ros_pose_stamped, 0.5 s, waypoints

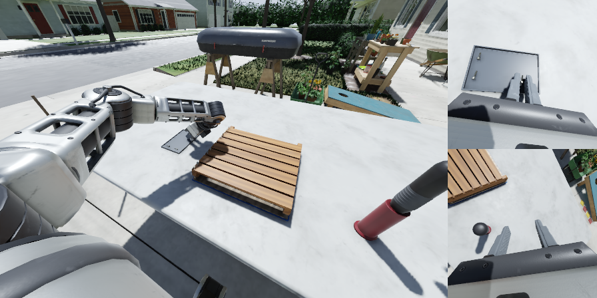R 490 -245 301, 56 26 -79, 82 -31 48, 52. L 536 432 20, 7 69 -72, 100 -9 0, 11. Base. Head 28 40. Camera 115 40 407, 68 36 -64, 47 -88 0
right_pose: {position: {x: 0.4898, y: -0.2453, z: 0.3008}, orientation: {x: 0.743, y: 0.583, z: 0.319, w: 0.074}}
right_gripper: {position: 0.0522}
left_pose: {position: {x: 0.5357, y: 0.4323, z: 0.0195}, orientation: {x: -0.686, y: -0.624, z: -0.277, w: 0.251}}
left_gripper: {position: 0.0114}
base: {forward: 0.0000, left: 0.0000, turn_left: 0.000}
head: {pan: 0.489, tilt: 0.700}

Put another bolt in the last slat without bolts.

left_pose: {position: {x: 0.5355, y: 0.4321, z: 0.0166}, orientation: {x: -0.686, y: -0.624, z: -0.277, w: 0.251}}
left_gripper: {position: 0.0005}
head: {pan: 0.487, tilt: 0.700}
